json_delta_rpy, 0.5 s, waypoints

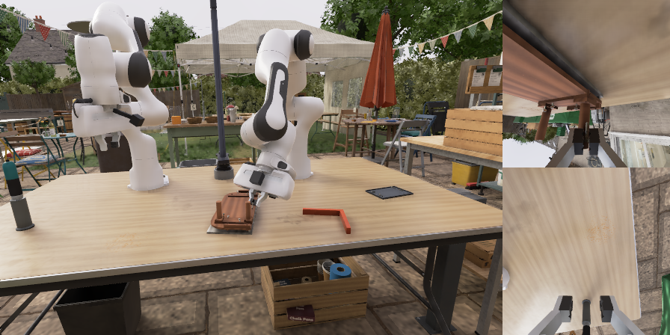R 520 -329 271, 0 0 -100, 96 -28 0, 30. L 550 74 76, 43 -48 -77, 69 72 -6, 6. Camera 1301 -38 380, -96 13 -25, 14 99 -3

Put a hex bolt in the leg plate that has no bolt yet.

{"right": {"position": {"x": 0.0, "y": -0.2, "z": 0.0}}, "left": {"position": {"x": -0.4, "y": -2.5, "z": -24.3}, "rotation": {"roll": -2.0, "pitch": 1.1, "yaw": -0.3}, "grip": 0.00}}
